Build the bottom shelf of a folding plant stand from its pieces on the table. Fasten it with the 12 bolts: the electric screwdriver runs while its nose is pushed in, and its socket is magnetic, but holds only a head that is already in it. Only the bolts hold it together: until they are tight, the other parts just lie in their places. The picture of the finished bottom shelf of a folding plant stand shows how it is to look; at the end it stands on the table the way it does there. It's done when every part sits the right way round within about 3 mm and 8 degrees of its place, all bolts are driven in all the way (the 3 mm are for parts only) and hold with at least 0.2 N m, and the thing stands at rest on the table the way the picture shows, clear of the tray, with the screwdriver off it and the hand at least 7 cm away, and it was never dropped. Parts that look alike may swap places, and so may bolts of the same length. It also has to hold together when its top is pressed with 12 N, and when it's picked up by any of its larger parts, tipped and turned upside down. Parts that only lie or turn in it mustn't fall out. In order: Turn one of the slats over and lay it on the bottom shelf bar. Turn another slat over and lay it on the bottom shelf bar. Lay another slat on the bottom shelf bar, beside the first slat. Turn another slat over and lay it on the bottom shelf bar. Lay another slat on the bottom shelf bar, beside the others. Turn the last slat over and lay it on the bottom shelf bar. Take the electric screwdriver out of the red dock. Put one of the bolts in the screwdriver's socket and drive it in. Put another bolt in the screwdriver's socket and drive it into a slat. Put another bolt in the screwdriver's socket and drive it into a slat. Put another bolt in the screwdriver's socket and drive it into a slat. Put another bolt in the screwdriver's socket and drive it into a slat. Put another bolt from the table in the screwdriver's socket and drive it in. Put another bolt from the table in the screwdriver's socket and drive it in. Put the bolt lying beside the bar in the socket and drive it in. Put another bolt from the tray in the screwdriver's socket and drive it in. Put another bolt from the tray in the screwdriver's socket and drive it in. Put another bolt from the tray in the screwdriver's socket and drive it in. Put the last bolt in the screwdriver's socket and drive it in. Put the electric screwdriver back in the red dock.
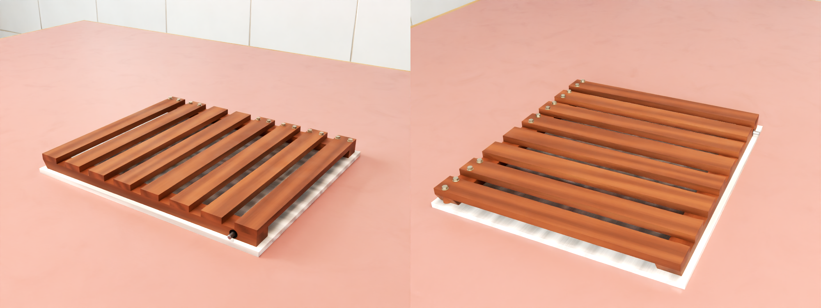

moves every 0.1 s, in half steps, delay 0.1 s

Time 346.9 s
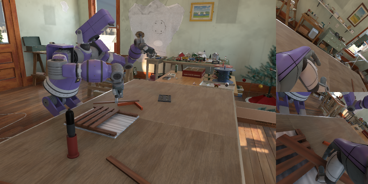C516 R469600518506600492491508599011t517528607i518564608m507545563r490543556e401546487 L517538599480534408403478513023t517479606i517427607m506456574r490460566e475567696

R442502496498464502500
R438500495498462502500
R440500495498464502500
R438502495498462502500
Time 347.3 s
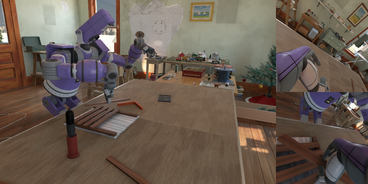C516 R457601517507599492467510594011t517528607i518564608m507545563r490543556e395546485 L517538599480534408403478513023t517479606i517427607m506456574r490460566e475567696

R438504495498464502500e468492494
R438504495498464502500
R440502495498464502500
R438504495498462502500
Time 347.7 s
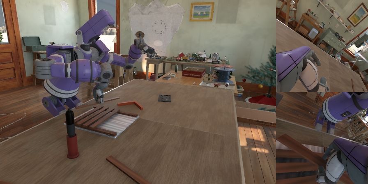C516 R443601516509599493440511579011t517528607i518564608m507545563r490543556e387545484 L517538599480534408403478513023t517479606i517427607m506456574r490460566e475568695

R438504497498464502500
R440502497498464502500
R440504497498464502500
R442510498498466500500
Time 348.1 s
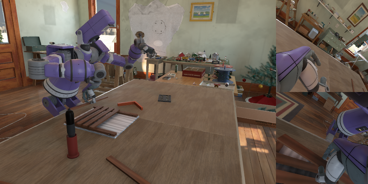C516 R431602516511599494423512562011t517528607i518564608m507545563r490543556e379545483 L517538599480534408403478513023t517479606i517427607m506456574r490460566e475568695

R448520498498470500500
R462528497498476502500
R480532498498486502500
R494528500
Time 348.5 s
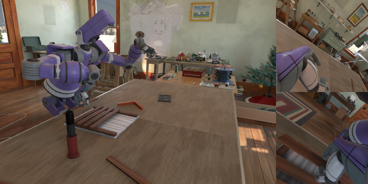C516 R420607515512599495410513542011t517528607i518564608m507545563r490543556e372546484 L516538599480534408403478513023t517479606i517427607m506456574r490460566e475568696

hold
R500504500
hold
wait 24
R502506500
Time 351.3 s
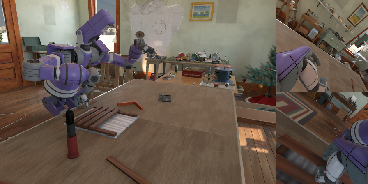C516 R419610515512599494410513541011t517528607i518564608m507545563r490543556e372547484 L517538599480534408403478513023t517479606i517427607m506456574r490460566e475568695

R502512500
R502518502502500502500e510498499
R502520504 Le498496502
R504518502500498502500
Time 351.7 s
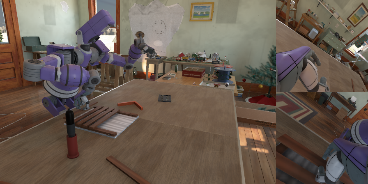C516 R419612515511599495410512541011t517528607i518564608m507545563r490543556e373547484 L517538599480534408403478513023t517479606i517427607m506456574r490460566e475568695

R502518502
R502512502
hold
R500500500
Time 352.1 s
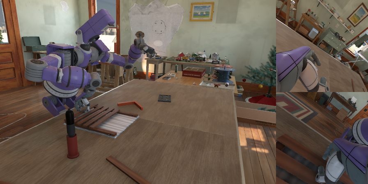C516 R420616516510599495409511540011t517528607i518564608m507545563r490543556e376547484 L517538599480534408403478513023t517479606i517427607m506456574r490460566e475567696

hold
Rt499505498
hold
Ri502493496
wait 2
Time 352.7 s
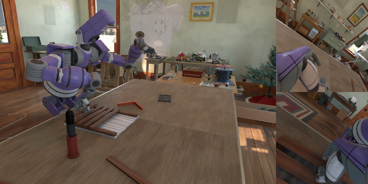C516 R420616516510599495409511540011t516528607i518564608m507545563r490543556e375547484 L517538599480534408403478513023t517479606i517427607m506456574r490460566e475567696

Ri501493497
hold
Rt501505498
hold
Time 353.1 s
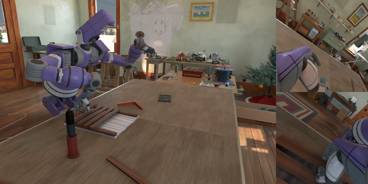C516 R420616516510599495409511540011t516528607i518564608m507545563r490543556e375547484 L517538599480534408403478513023t517479606i517427607m506456574r490460566e475567696

hold
hold
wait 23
Rt501505498
hold
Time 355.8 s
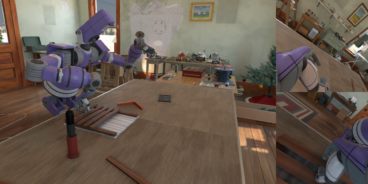C516 R420616516510599495409511540011t517528607i518564608m507545563r490543556e375547484 L517538599480534408403478513023t517479606i517427607m506456574r490460566e475567696

hold
hold
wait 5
R500500500498502498500
R500500500498504496500
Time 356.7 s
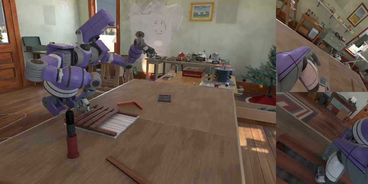C516 R420616516510599495409511540011t518528607i518564608m507545563r490543556e375547484 L517538599480534408403478513023t517479606i517427607m506456574r490460566e475567696

R500500500498504494500
hold
hold
hold
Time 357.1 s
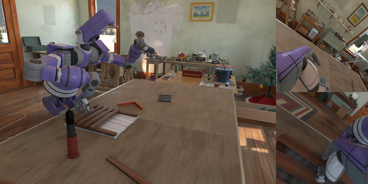C516 R420616516513599494411515542011t518528607i518564608m507545563r490543556e374547484 L516538599480534408403478513023t517479606i517427607m506456574r490460566e475567696

hold
Ri500493497
hold
hold
Rt500505497
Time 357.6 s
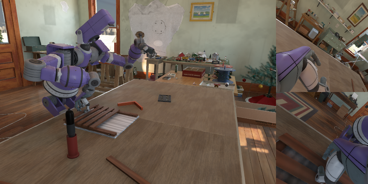C516 R420616516513599494411515542011t518528607i518564608m507545563r490543556e374547484 L517538599480534408403478513023t517479606i517427607m506456574r490460566e475567696

hold
hold
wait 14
R500500500502496500500
hold
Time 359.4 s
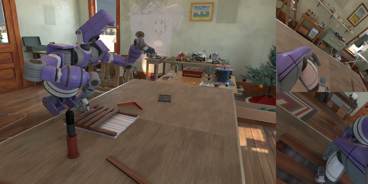C516 R420616516513599494411515542011t518528607i518564608m507545563r490543556e374547484 L517538599480534408403478513023t517479606i517427607m506456574r490460566e475567696

R500500500502496502500
hold
R500500502500500500500
hold
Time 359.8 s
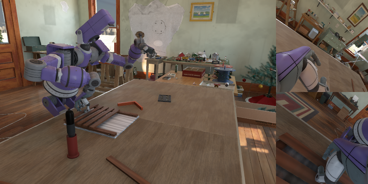C516 R420616516512599495409513540011t518528607i518564608m507545563r490543556e374547484 L517538599480534408403478513023t517479606i517427607m506456574r490460566e475567696

R500498500
Rt499505497
hold
hold
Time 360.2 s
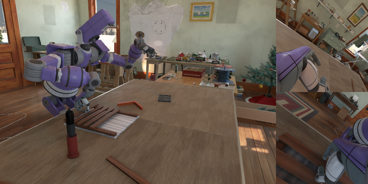C516 R420616516513599495409514540011t518528607i518564608m507545563r490543556e374547484 L517538599480534408403478513023t517479606i517427607m506456574r490460566e475567696

hold
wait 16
R500502500
R500502498500498502500
R500502498
